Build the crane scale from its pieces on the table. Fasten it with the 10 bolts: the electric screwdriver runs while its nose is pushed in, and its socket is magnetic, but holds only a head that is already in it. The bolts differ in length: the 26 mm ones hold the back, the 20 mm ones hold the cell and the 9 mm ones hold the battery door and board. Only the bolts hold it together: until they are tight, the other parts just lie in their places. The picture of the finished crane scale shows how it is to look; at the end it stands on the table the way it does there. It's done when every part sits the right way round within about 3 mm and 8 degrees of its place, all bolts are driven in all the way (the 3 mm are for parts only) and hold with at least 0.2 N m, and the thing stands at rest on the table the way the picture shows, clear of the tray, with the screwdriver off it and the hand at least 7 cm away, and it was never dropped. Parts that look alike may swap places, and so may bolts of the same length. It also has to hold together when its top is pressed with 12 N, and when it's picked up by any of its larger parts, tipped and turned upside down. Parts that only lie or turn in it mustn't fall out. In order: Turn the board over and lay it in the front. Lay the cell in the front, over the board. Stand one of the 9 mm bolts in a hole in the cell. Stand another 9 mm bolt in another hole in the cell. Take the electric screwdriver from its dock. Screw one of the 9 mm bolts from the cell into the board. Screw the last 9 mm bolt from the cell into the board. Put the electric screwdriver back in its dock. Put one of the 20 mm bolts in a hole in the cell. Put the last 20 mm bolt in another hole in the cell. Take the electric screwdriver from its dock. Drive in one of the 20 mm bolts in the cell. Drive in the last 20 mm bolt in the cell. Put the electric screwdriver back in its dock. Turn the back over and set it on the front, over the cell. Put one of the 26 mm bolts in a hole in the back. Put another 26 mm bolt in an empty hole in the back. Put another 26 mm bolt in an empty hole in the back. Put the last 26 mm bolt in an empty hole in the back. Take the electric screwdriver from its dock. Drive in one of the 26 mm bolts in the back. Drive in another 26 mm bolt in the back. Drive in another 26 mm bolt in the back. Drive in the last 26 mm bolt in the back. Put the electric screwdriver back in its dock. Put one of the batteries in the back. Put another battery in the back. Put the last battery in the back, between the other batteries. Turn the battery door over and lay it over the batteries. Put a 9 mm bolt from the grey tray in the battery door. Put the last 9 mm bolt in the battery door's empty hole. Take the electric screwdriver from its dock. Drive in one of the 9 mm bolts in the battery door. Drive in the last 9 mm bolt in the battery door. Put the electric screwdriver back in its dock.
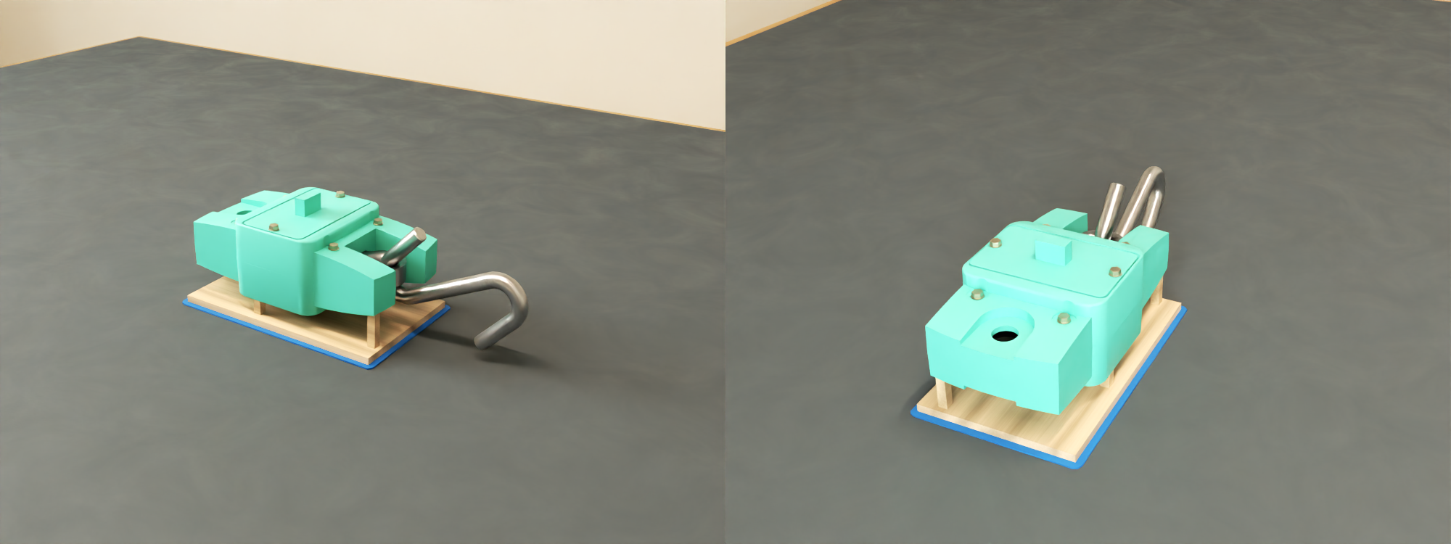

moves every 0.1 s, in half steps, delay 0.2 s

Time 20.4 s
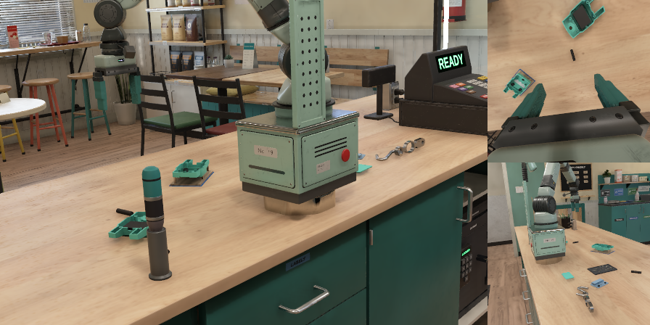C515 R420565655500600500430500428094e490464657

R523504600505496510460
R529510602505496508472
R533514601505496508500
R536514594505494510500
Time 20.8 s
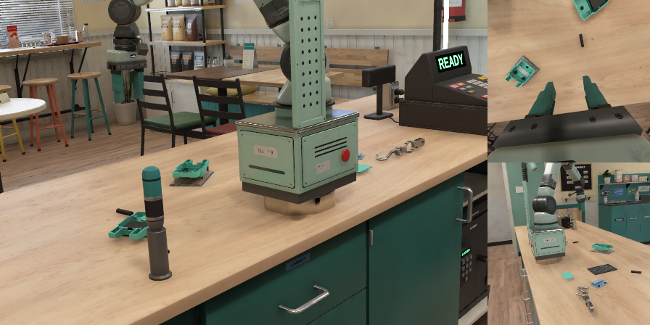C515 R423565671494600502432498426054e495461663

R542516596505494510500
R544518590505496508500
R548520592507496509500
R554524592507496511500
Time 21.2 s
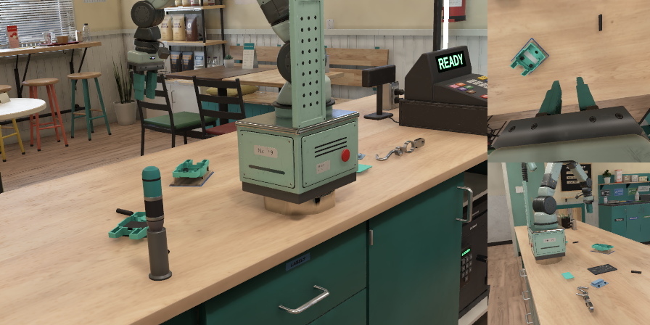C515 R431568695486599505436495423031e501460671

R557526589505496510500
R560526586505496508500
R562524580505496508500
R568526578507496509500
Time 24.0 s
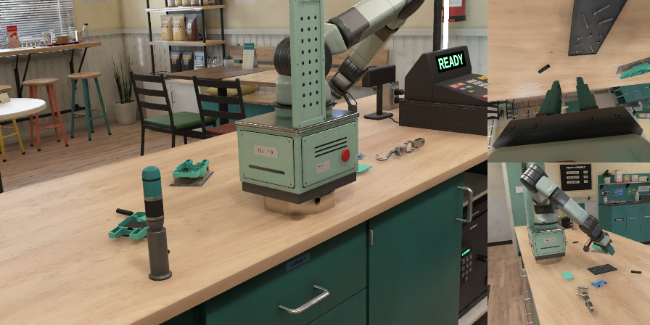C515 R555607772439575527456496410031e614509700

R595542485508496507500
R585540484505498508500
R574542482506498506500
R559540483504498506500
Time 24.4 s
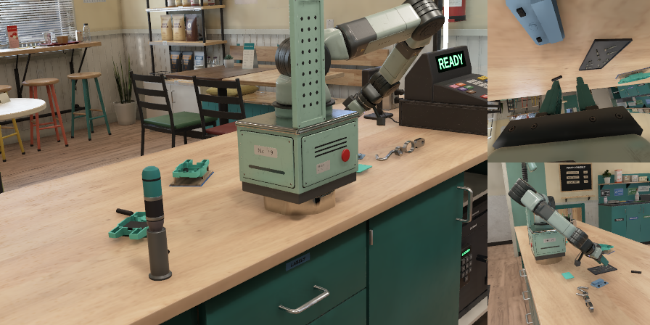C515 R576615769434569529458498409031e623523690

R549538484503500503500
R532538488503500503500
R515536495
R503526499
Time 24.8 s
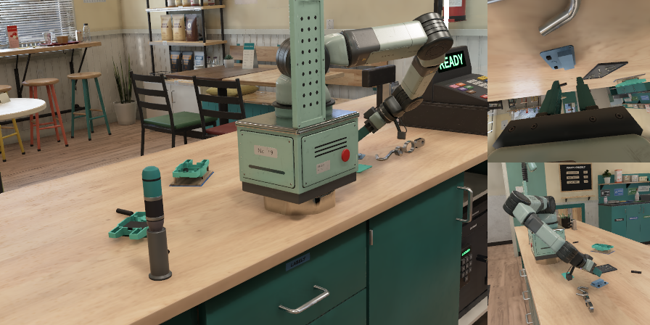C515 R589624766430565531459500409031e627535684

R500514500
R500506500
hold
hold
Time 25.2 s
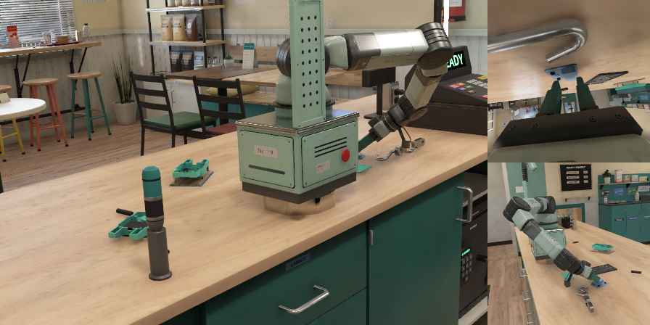C515 R591630765430564531460500409031e627541683

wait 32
R499504497
R498508495498498499500
R498512493
R498514495
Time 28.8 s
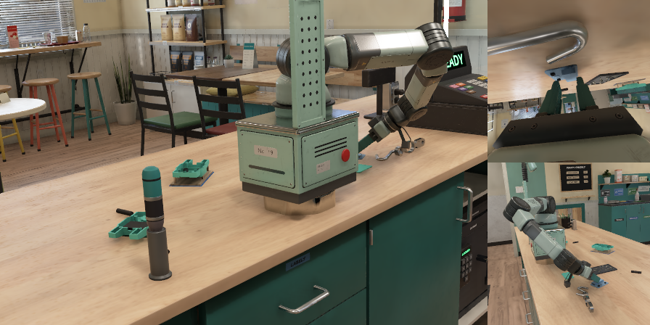C515 R591630765430564531460500409031e627541683

R499514497
R502510501
R502506501
hold
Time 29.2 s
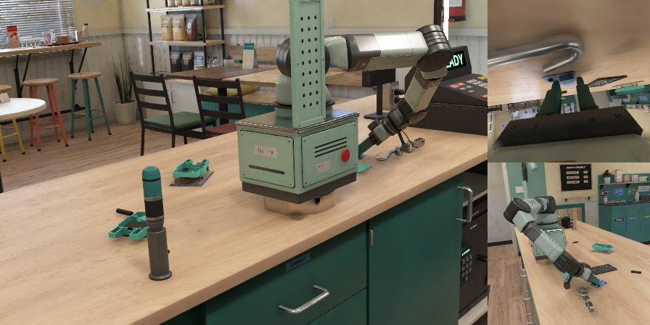C515 R591633764430564530460499408031e627542684

R500502500
R500502500500500500496
hold
hold
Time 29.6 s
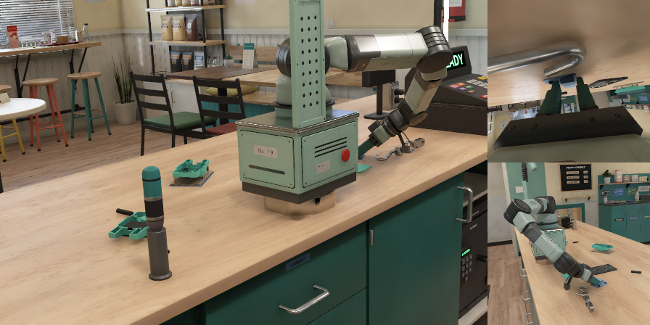C515 R591634764430564530460499408031e627543684

R500500500500500500496
hold
R500500500500500500496
hold
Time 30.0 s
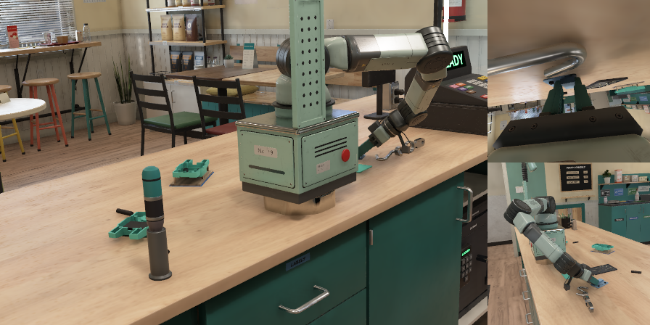C515 R591634764430564530460499408024e627543684

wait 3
R500498500
R500494500
R500488500
R500482500
R500480500
R501482498
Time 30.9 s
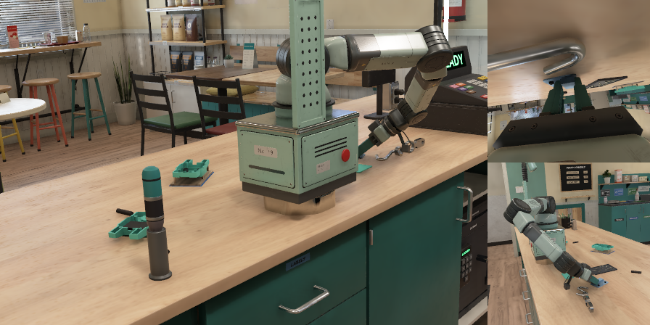C515 R591633764430564530460499408024e627542684

R503486499
hold
hold
hold
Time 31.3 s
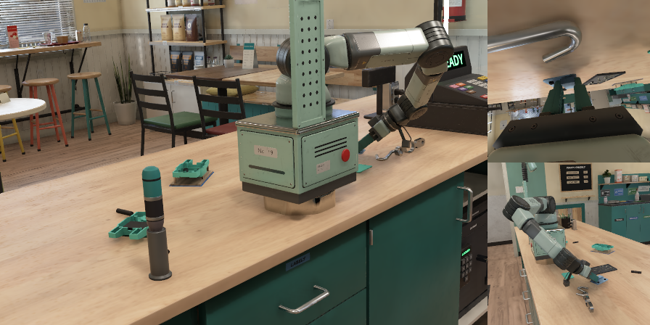C515 R591629764430564530460499408024e627539683

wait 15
R498498499
R496488501499500497500
R491478501498500495500
R477470500491500488500
R462470499485502482500
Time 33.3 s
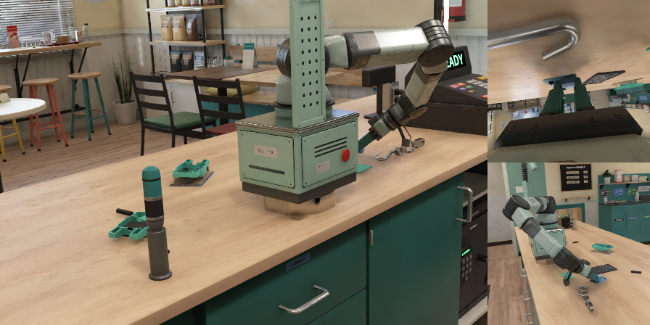C515 R591628764430565530460499408024e627538683

R449474499479502475500
R444480497476502472500
R443486494477502470500
R440488495477502470500
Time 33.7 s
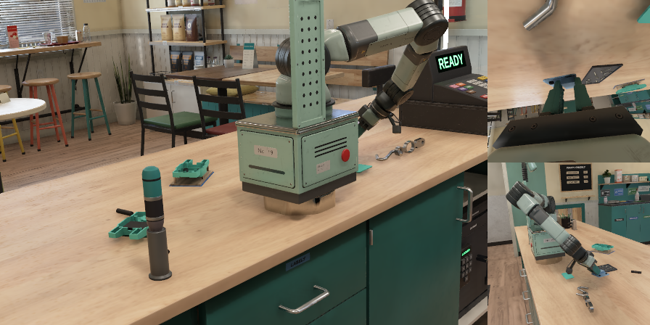C515 R585623764437574525459496409024e623521690

R443490494477502470500
R443490494477502468500
R443490494477502468500
R445492493479502471500
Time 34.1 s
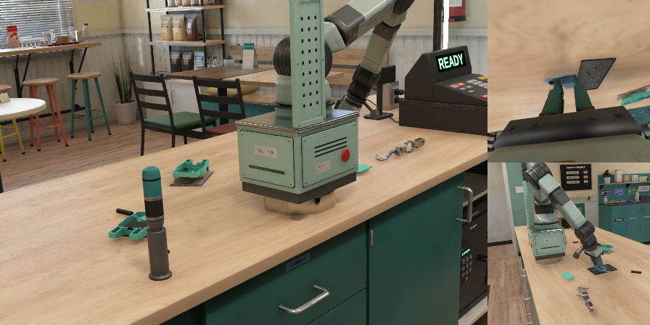C515 R571620762458590510456489411024e605502708

R445494493479502469500
R444494495477504468500
R444492495478504467500
R447492494479504469500
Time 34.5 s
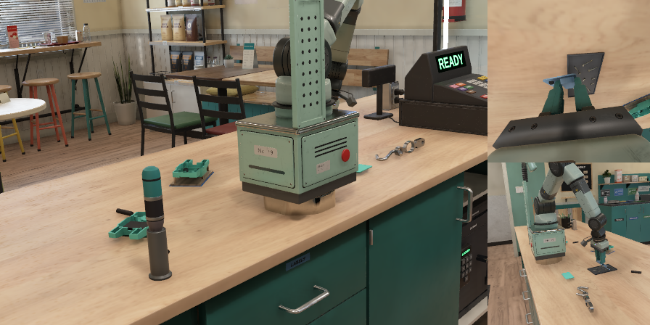C515 R559618760480598495451486414024e578490723

R443494494479502469500
R443496494480502467500
R443496492480502467500
R440494491480504467500
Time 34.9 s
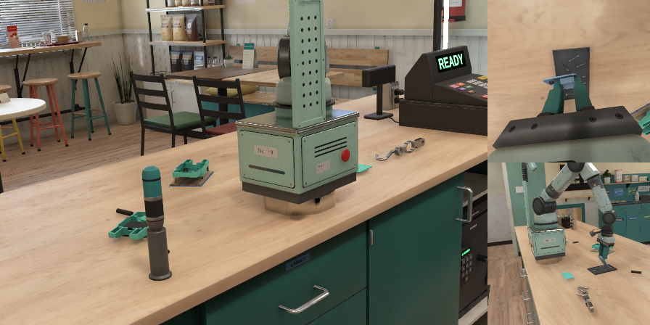C515 R547617759503598480445485418024e550487732

R442494490482504468500
R442494490482502468500
R443496492480502467500
R446500491480504467500
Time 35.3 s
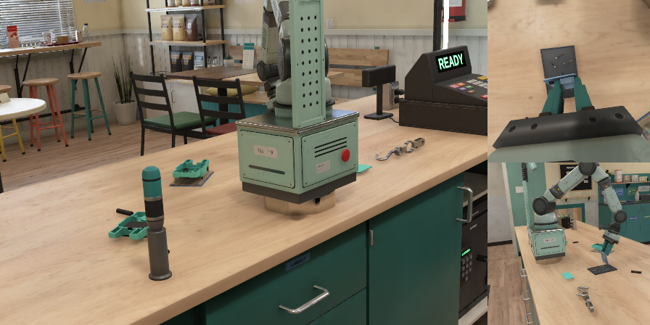C515 R536615757523592468440487421024e528492736

R446502491482502468500
R444504490483502466500
R446508491484502469500
R448512490485502471500
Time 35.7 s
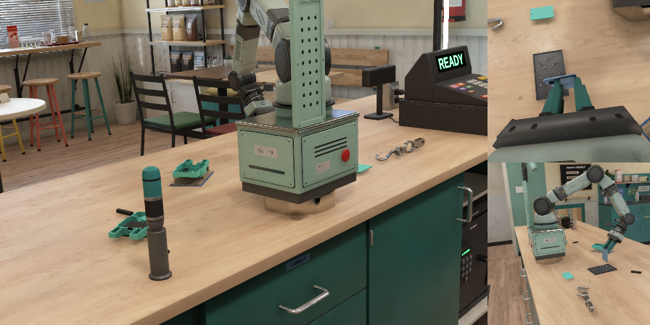C515 R522615755545576454436492424024e511503738

R455518490486500474500
R462524493489500479500
R476532496492500487500
R489534500498500493500
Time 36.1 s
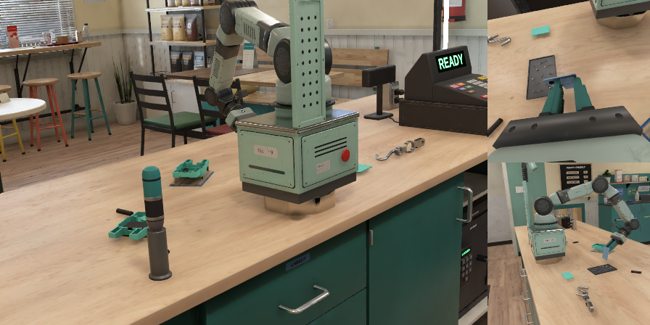C515 R512617753560559446434498425024e498519738

R496530501
R497524503500500500500
R493516508
R488512510
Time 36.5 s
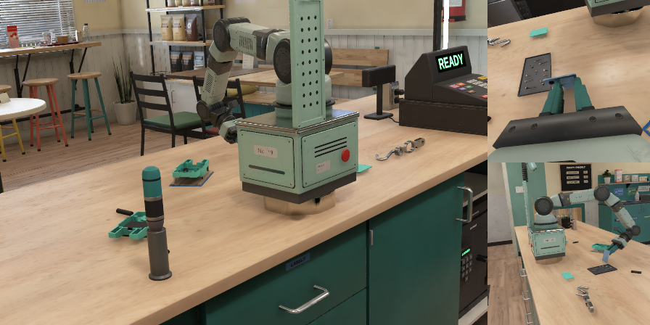C515 R508624753564553444434500425024e494530739

R487510512501500503500
R484512514
R484510515503500503500
R484510515504500506500
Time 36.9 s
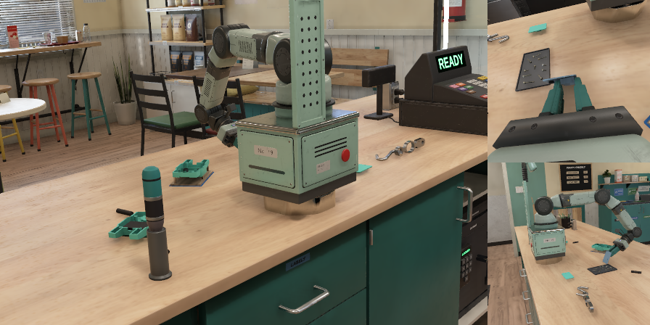C515 R506626755564553444434500425024e493534739

R484512515509500510500
R484514514512500513500
R487516512515500516500
R488516510517500519500
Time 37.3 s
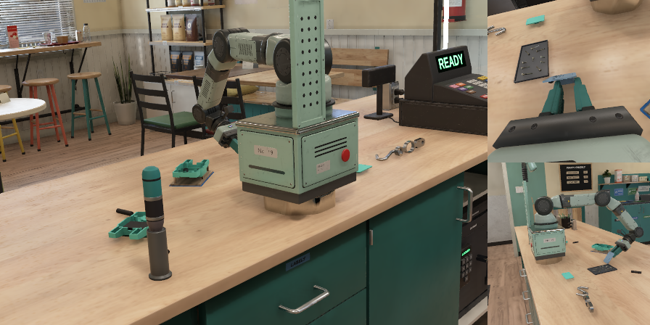C515 R503629758562556445434500425024e493537739

R490514509518500521500
R491512507518500521500
R493510508518500519500
R493512508518500519500
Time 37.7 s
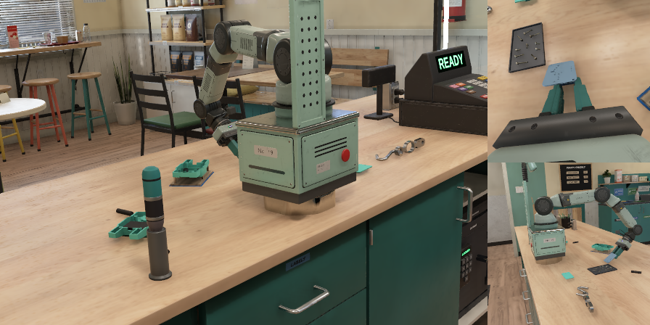C515 R500632760553571453434500425024e495530739

R494510506518500521500
R494508504517500519515
R495508502517500519506
R497510503518500519500
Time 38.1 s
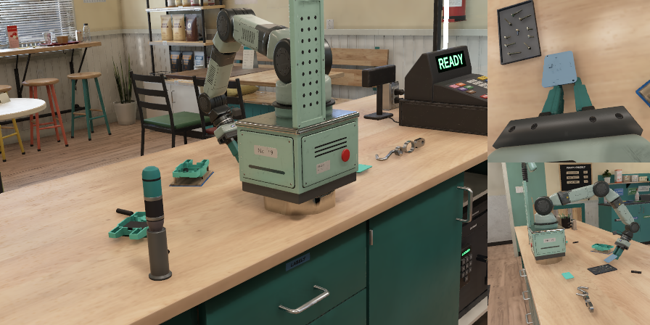C515 R498634762542583463434500425024e498521739

R497508503518500519500
R496504505516500521500
R496502505516500521500
R497502503517500519500
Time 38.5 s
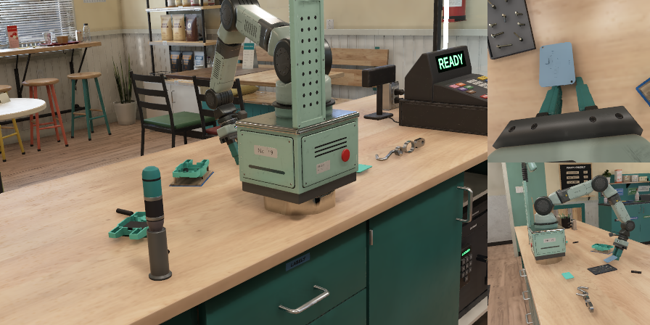C515 R497636762530592474434501425030e501513738

R495502502518500519500
R496500505517500519500
R496500505514500516500
R495502502510500512500
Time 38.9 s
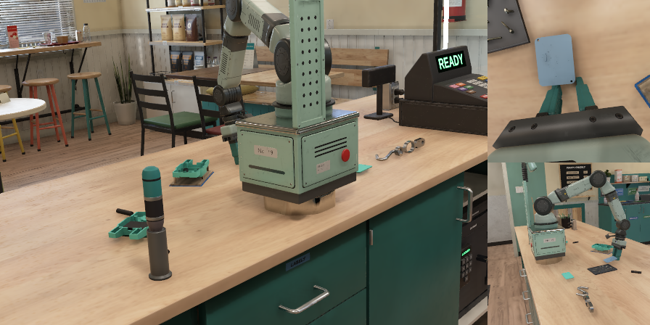C515 R496636763516598486434500425030e505507738

R497502501506500506500
hold
hold
hold
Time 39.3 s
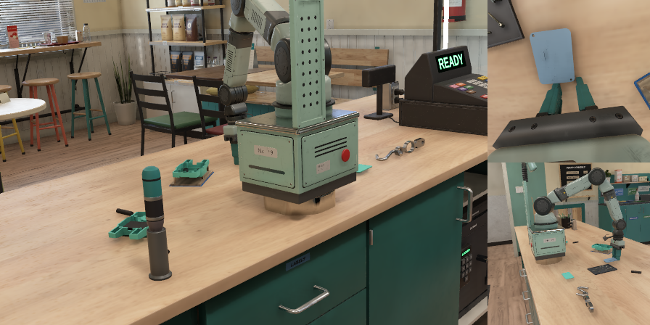C515 R496637764507600494434500425030e508504737

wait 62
R495500502
R488500509502500501540
R490490509503500503500
R496478505504502506500
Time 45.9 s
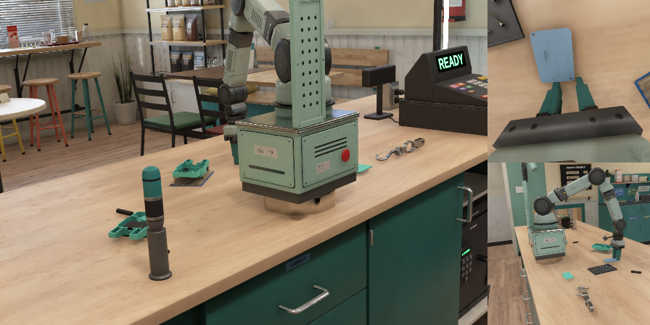C515 R495637764507600494434500425030e508504737

R504476499511502510500
R512482496519502518500
R515486493523502523500
R516488491525502526500
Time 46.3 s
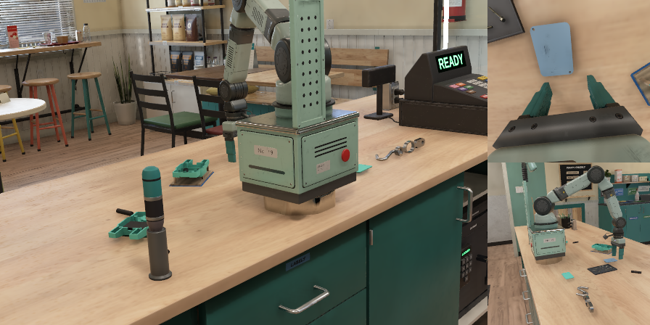C515 R494633765503600498433501426070e510501736

R516488491526502527500
R518490492526504527500
R516492491525504526500
R516490491525502526500
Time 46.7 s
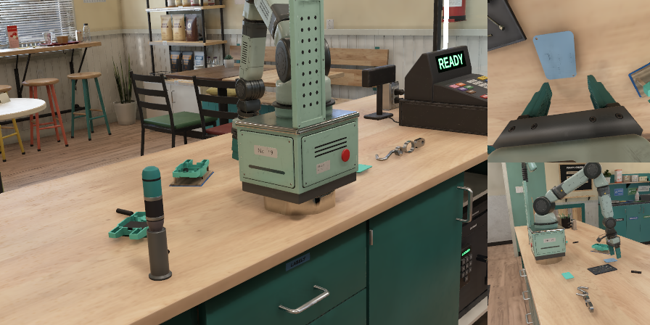C515 R498631764485597517432502427070e519495735

R516490491525502526500
R518490492525502526500
R515492493525502526500
R513492492523502525500
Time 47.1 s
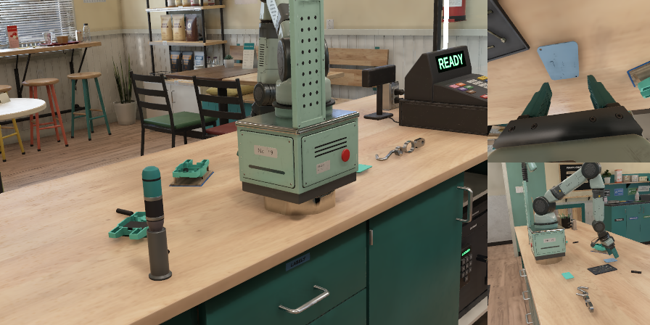C515 R501629762470589533430502429070e530496738

R512494491520502522500e542540519
R511498493517502519500
R508504495514502516500
R505512498509500510500
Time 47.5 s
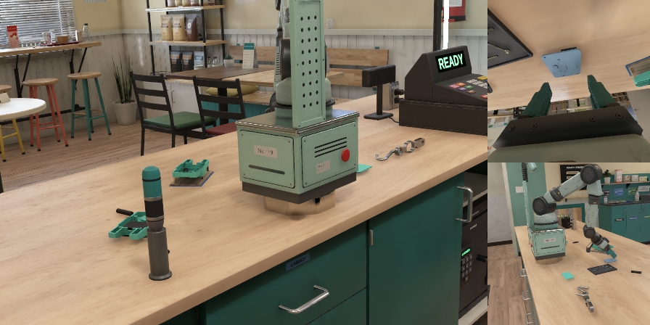C515 R505627760454574549428501431070e540503743

R504516499504500506500
R502514501
R500508500
hold
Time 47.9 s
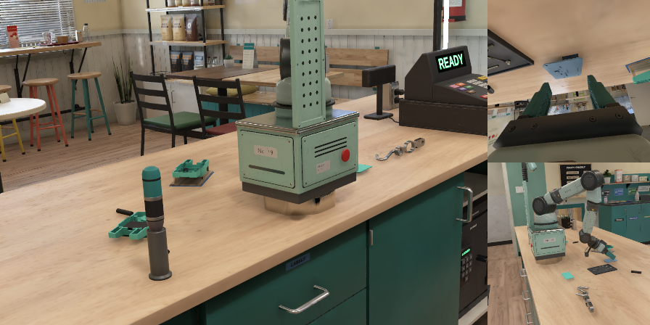C515 R506629759448566554428500431070e546511746

hold
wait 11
R500502500
R500506500
R500512500
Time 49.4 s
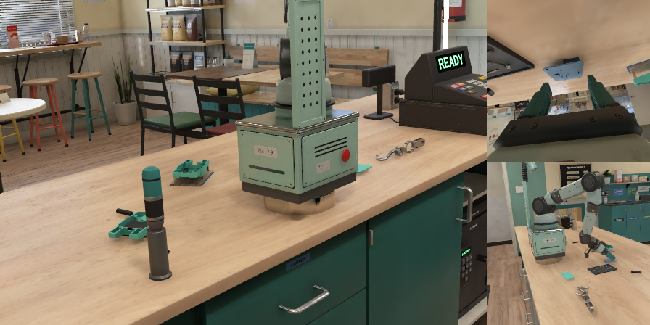C515 R506630759448566554427500431070e546512746

R500512500
R500512500
hold
R499504502
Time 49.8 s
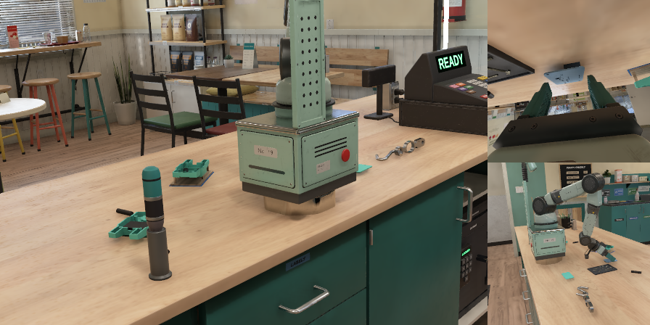C515 R506632759448566554427500431070e546514747

R499502502502500501493
hold
hold
R500498500500500500493
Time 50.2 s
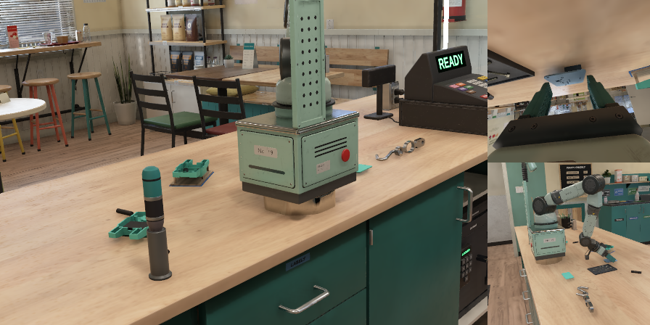C515 R506633760448566555428500431068e546516747

hold
R500500500500500500493
hold
R500500500500500500493
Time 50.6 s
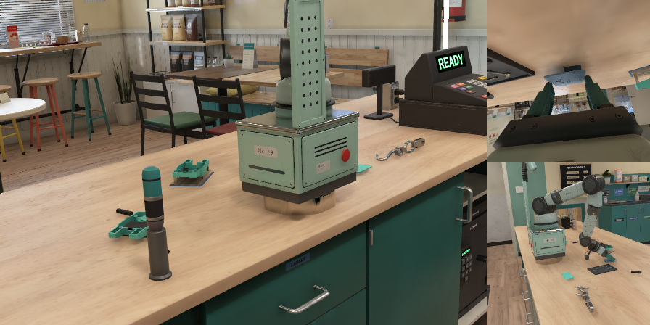C515 R506633760448565555428500431058e546516747

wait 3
R500498500
R500494500
R499488497
R499482497
R500480500
